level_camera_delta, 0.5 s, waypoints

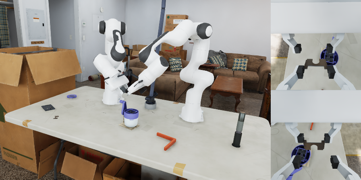R -52 385 1271, 67 67 -31, -42 0 -91, 62. L -4 382 1254, -62 73 29, 43 0 90, 49. Camera 662, 1 28 96, 100 -4 0

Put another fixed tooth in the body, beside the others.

R407492539500493516505 L500559564468518450489
